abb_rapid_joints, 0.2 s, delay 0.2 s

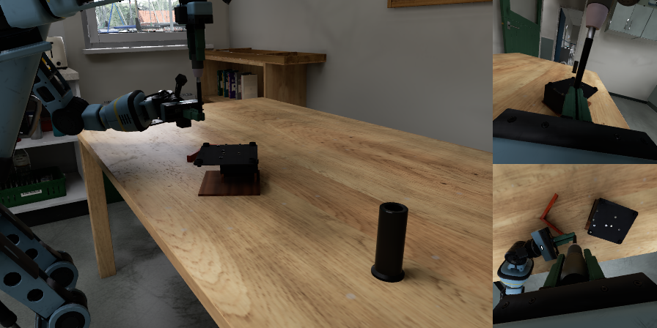R joints 126 31 -88 104 -78 95 74, 464 -111 294, 1 1 -100, 0 -100 -1, 35. L joints 46 10 -39 91 -80 47 -74, 464 -101 138, 9 -100 -1, -100 -9 0, 2. Torso joints 430. Base. Camera 51 -1098 356, 46 83 -31, 87 -49 -2
T_ROB_R: MoveAbsJ [126.2,31.0,-88.3,104.4,-78.1,94.9,73.9], vmax, fine, tool0;
T_ROB_R: g_MoveTo 34.6;
T_ROB_L: MoveAbsJ [46.1,10.0,-38.9,90.7,-79.9,46.9,-73.7], vmax, fine, tool0;
T_ROB_L: g_MoveTo 1.9;
Set_torso [430.1];
Set_base [0.0,0.0,0.0];

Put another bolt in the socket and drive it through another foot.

T_ROB_R: MoveAbsJ [126.2,31.0,-88.3,104.5,-78.3,94.9,74.1], vmax, fine, tool0;
T_ROB_R: g_MoveTo 0.0;
T_ROB_L: MoveAbsJ [45.9,10.0,-38.9,90.6,-79.7,46.9,-74.1], vmax, fine, tool0;
T_ROB_L: g_MoveTo 14.3;
Set_base [-0.2,0.0,0.0];
